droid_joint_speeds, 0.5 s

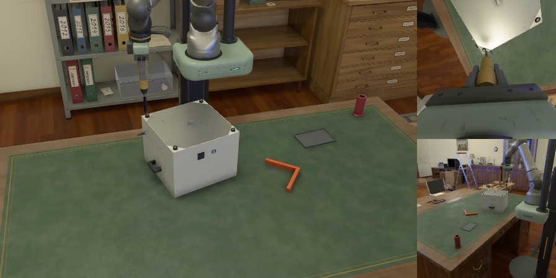R joints 22 28 -23 88 11 66 54, 469 -336 368, 0 0 -100, 98 -18 0, 34. Torso joints 590. Base. Camera 1849 -535 1065, -78 25 -57, 29 96 2

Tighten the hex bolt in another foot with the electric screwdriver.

[0.01, -0.02, -0.01, 0.05, 0.00, -0.03, -0.03, 0.78, 0.000, 0.000, 0.000, 0.000]
